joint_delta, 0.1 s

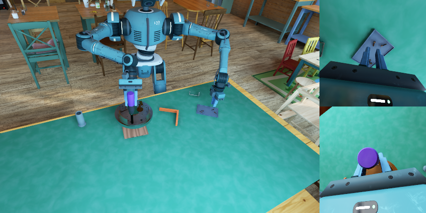R joints 94 29 -96 83 -117 69 -115, 645 -146 259, 58 -5 -82, -9 -100 0, 35. L joints 91 59 -122 80 -83 59 113, 476 415 59, 0 0 -100, 100 6 0, 17. Torso joints 411. Base. Camera 1368 -167 876, -73 17 -66, 18 98 6

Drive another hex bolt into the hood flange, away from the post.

R496498498498498498501466 L500499500499501500500500
